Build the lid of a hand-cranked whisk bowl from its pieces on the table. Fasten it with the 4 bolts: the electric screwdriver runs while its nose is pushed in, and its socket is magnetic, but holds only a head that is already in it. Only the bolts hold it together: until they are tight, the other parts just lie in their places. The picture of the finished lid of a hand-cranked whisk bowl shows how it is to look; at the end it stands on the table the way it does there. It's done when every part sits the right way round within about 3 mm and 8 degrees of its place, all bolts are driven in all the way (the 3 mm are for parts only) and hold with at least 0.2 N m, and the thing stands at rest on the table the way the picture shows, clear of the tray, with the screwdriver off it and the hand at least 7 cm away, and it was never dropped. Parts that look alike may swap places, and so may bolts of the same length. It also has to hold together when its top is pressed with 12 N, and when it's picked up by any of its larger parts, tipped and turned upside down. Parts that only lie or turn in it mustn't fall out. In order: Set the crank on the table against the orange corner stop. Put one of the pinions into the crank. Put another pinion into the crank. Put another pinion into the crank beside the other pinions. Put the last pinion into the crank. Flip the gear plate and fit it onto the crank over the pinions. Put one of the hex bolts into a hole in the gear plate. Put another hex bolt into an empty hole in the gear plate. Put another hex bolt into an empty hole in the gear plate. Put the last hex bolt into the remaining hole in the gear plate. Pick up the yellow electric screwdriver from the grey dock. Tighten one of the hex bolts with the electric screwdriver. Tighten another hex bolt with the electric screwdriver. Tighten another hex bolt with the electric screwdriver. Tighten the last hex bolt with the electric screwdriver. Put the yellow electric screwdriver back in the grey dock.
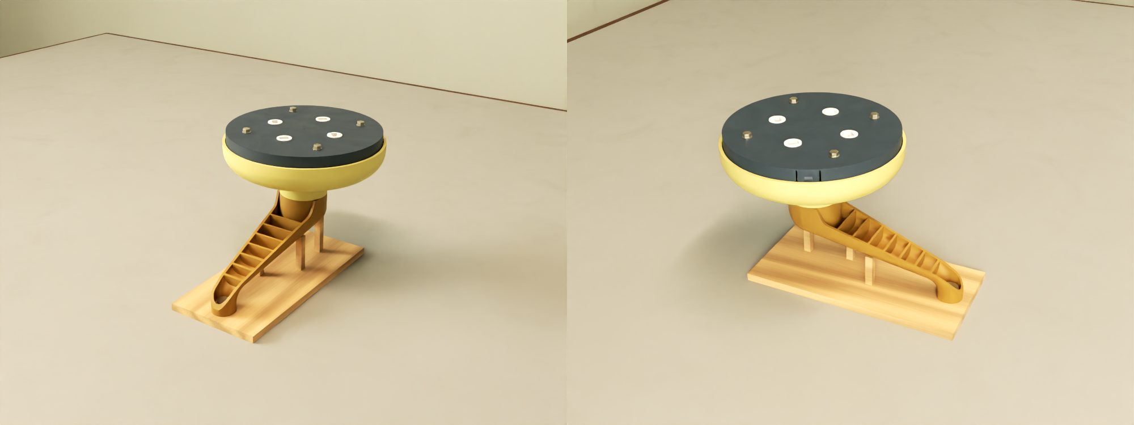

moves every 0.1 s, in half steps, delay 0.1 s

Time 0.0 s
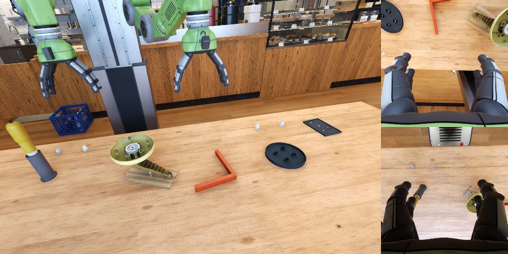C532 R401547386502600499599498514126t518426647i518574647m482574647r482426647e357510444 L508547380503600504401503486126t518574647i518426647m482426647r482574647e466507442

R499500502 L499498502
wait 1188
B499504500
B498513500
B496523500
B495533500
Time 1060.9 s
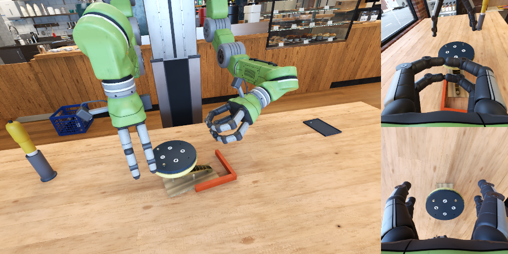C532 R466569332500600503461497592126t518426646i518574647m482574647r482426647e447529404 L503565339417534456458514590000t518509629i518492629m482491630r482509630e540537443

L430506465510502530500
L441514473508502521500
L460516482503500512500
L477514492
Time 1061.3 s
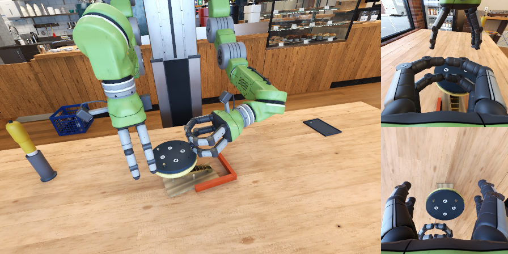C532 R466569332500600503461497592126t518426646i518574647m482574647r482426647e447529404 L491567333411523460459502591000t518509629i518492629m482491630r482509630e538536434

L489510499
hold
hold
hold
hold
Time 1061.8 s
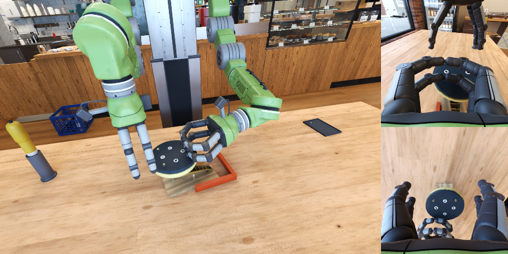C532 R466569332500600503461497592126t518426646i518574647m482574647r482426647e447529404 L489568332412522459458502591000t518509629i518492629m482491630r482509630e537536433

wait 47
L499500502501500498500
L499504504502500493500
L499506504504500493500
L501506504504500493500
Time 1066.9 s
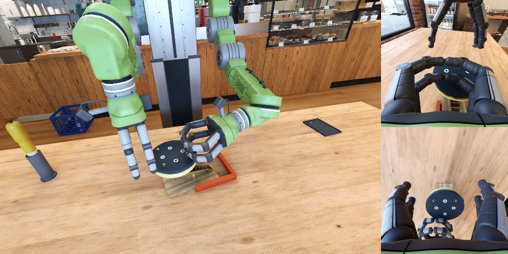C532 R466569332500600503461497592126t518426646i518574647m482574647r482426647e447529404 L489569332412526459458502591000t518509629i518492629m482491630r482509630e537536434

hold
hold
hold
hold
hold
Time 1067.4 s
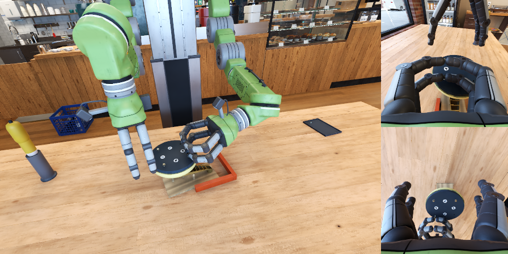C532 R466569332500600503461497592126t518426646i518574647m482574647r482426647e447529404 L490570332413528460458502591000t518509629i518492629m482491630r482509630e537536434

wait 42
L499500502
L499502502
L501504502
L501502502
hold
